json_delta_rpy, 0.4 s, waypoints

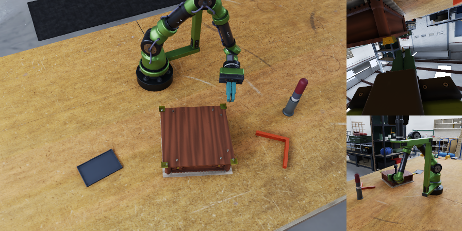R 328 194 126, 84 -47 -27, 50 87 2, 6. Camera 943 -341 1097, -53 24 -81, 41 91 1

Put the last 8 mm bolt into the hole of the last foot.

{"arm": {"position": {"x": -1.2, "y": -5.3, "z": -1.0}, "rotation": {"roll": 0.0, "pitch": 0.1, "yaw": -0.1}, "grip": 0.00}}
